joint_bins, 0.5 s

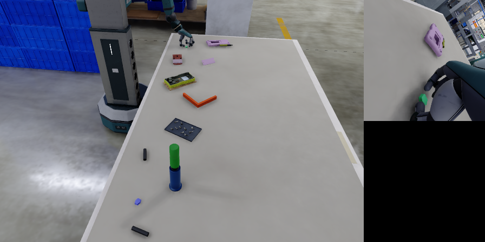R joints 99 64 105 -28 -20, -26 -533 759, -21 -2 -98, 11 -99 0, 16, tips 17 25 107, 17 68 108, 7 44 67. Torso joints 710. Base. Camera -1743 -731 1551, 74 10 -66, 13 -99 0

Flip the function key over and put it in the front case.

128 119 134 131 128 41 128 128 128 128 127 127 128 128 132 128 128 128 128
